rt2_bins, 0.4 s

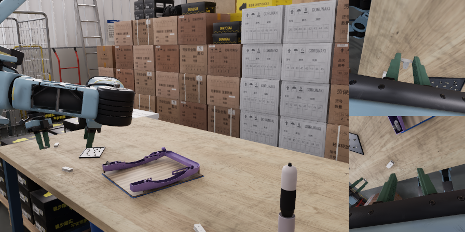R 392 -130 166, -2 40 -92, -34 -86 -37, 43. L 382 257 63, -1 -35 -94, 94 33 -13, 25. Base. Camera -189 -1209 514, 67 71 -22, 72 -69 -2

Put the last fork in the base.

0 138 143 131 130 99 168 166 135 54 142 85 119 107 202 128 128 128
